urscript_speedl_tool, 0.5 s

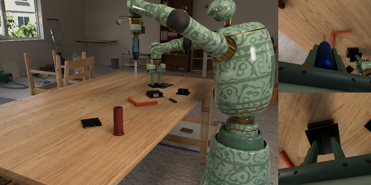R 104 342 1572, 0 100 0, 93 0 37, 34. L -18 107 1287, -1 100 -1, -6 1 100, 34. Base. Camera 427, 0 25 97, 100 0 0

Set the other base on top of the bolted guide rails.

speedl(in_tool([-0.003, -0.009, 0.051, 0.01, 0.00, 0.06]), a=5) # right
rq_move(254) # right
speedl(in_tool([0.000, 0.000, 0.000, 0.00, 0.00, 0.00]), a=5) # left
rq_move(255) # left
set_base([0.000, 0.000, 0.000])
